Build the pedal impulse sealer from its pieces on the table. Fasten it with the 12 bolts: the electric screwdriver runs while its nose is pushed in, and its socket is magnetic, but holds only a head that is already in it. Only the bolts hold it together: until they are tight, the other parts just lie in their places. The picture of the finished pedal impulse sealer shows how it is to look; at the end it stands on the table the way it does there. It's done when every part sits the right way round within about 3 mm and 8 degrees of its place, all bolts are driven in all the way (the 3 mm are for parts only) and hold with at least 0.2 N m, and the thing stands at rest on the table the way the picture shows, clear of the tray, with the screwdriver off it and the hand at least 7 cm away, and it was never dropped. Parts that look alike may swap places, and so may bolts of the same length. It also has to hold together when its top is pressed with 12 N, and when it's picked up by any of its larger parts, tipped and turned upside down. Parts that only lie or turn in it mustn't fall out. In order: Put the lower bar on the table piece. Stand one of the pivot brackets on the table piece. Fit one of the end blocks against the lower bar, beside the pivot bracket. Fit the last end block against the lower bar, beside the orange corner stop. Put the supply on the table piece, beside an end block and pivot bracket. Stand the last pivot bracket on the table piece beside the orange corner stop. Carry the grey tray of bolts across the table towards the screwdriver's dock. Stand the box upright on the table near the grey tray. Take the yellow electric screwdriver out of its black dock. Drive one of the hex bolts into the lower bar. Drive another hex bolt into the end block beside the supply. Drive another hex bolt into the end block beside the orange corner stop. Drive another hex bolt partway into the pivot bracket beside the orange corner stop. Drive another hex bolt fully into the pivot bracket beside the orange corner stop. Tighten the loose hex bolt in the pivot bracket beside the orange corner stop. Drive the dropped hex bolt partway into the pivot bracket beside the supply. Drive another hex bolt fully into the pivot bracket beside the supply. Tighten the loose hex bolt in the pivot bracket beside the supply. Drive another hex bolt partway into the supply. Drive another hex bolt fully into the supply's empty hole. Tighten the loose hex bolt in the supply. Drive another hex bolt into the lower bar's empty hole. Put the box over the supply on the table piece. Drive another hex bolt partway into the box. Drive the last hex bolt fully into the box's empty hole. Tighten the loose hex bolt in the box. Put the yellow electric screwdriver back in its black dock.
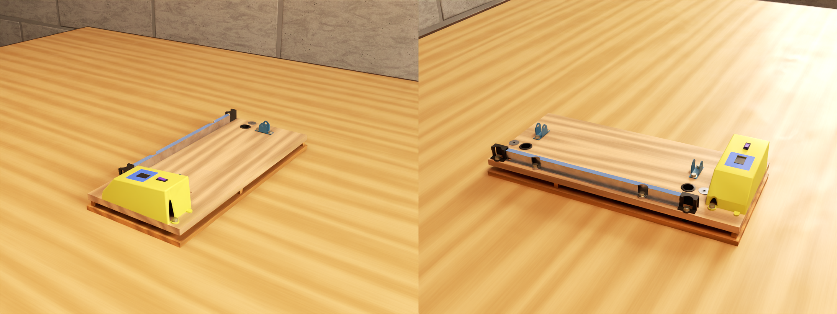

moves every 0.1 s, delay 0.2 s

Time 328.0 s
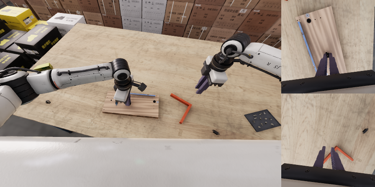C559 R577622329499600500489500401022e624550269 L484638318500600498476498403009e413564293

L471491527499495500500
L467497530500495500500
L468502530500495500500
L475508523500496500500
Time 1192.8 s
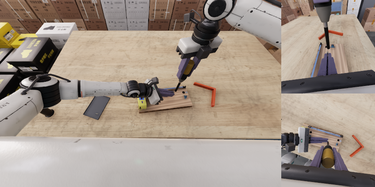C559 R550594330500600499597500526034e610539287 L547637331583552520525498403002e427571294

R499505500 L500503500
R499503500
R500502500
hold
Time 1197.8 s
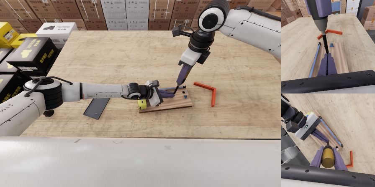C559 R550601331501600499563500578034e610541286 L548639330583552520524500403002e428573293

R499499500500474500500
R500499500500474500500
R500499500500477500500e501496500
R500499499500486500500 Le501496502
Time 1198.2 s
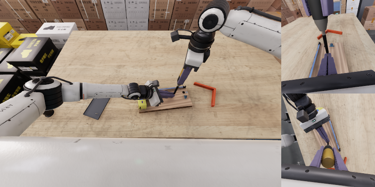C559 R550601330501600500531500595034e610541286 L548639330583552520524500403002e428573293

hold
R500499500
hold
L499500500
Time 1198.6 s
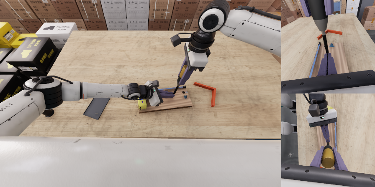C559 R550601330501600500509500600034e610540286 L548639330583552520524500403001e428572294

hold
hold
hold
hold
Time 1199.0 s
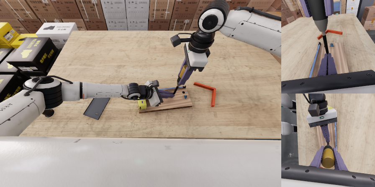C559 R550602330501600500509500600034e610540286 L547639330583552520524500403001e428572294

hold
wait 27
R500499500500504499500
R500499500500514499500
R500498500500522500500
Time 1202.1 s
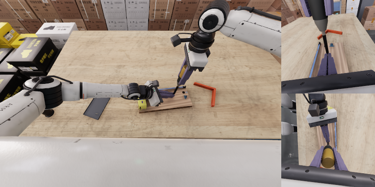C559 R550602330500600500509500600034e610540286 L547639330583552520524500403001e428572294

R500499500500524500500
R500499500500520500500
R500499500500511500500
hold
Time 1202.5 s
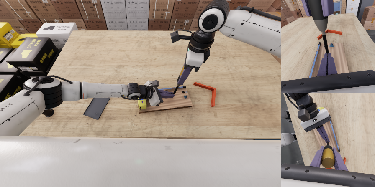C559 R550601330501600500537500593034e610541286 L547639330583552520524500403002e428572294

hold
hold
hold
hold
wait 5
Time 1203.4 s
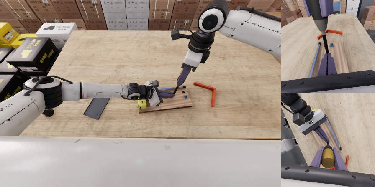C559 R550601330500600500546500589034e610541286 L547639330583552520524500403001e428572294

hold
hold
hold
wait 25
L500500500500500500515
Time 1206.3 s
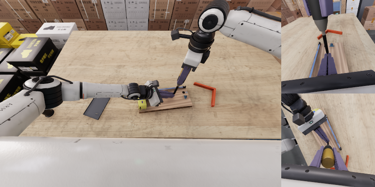C559 R550601330501600500546500589034e610541286 L547639330583552520524500403001e428572294

L500500500500500500508
hold
hold
hold
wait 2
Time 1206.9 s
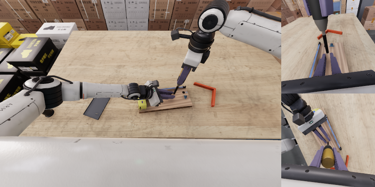C559 R550601330501600500546500589034e610541286 L547639330583552520524500403009e428572294

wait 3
R500498500 L499500499
R500495500 L497498499
R500492500 L493496499499500500500
R500490500 L488492499497499500500
R497490498500499500500 L482490502493495500500
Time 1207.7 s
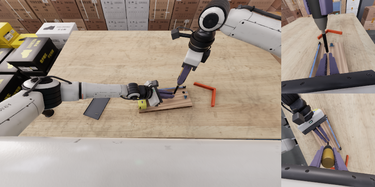C559 R550600331501600500546500589034e610541286 L546638330583552520524499403009e427572294

R491491495500497500500 L476490508486491499500
R482492492500494500500 L471490512479487499500
R471493488500491500500 L467489516474483499500
R462494483500489500500 L463491515472481499500
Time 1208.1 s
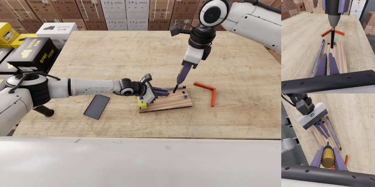C559 R547597329501600500543500590034e609540287 L537634333581555520534484407009e420568294

R456496479500489500500 L460493514472480499500
R455498478499490500500e471498517 L457497511473480500500
R455499479499490500500 L455499508473479500500e476487493
R455499480500490501500 L454501504474478500500
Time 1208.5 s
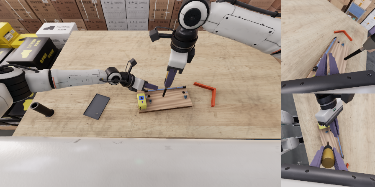C559 R529595321501600500527500596034e600539293 L520631339576562519558449436009e410561294

R455501479500489501500 L453501502475477500500
R459504480500489501500 L452503498474477501500
R468507486500491501500 L453501495475477501500
R479511491500493501500 L453501492476476501500
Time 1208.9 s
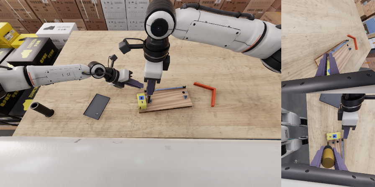C559 R510595312501600500511500599034e585539300 L500631340570570517572432484009e399556290

R489515495500496500500 L453502487477475502500
R496516498 L454502484477475502500
R500514500 L456502481477474502500
R501509501 L457502478478473502500e479483480
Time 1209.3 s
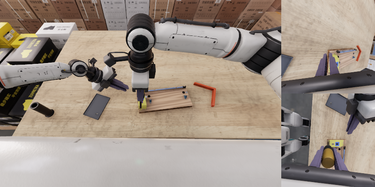C559 R501601309501600500503500600034e576542302 L479631336562577515569437537009e388550283

R501504500 L460502475479473502500
L462503473480473503500
R500499500 L465507472480472503500
L469511470480471503500
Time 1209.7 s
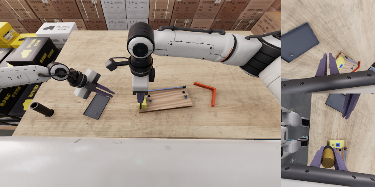C559 R502605309501600500503500600034e576544301 L460632326554583513545458579009e378542273

L473514470482471503500
L477516471484473503500
R500499500 L483517475486478503500
L489515483490484503500
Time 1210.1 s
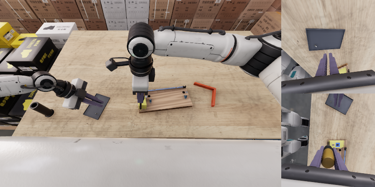C559 R502605309500600500503500600034e576544301 L447637313544589511506485599009e371540263

L494512490494491502500
L498507496498496500500
L500503499
hold
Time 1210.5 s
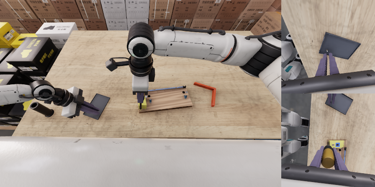C559 R502605309501600500503500600034e576544301 L443642306540591508485498599009e370540259

L500500500
hold
hold
hold
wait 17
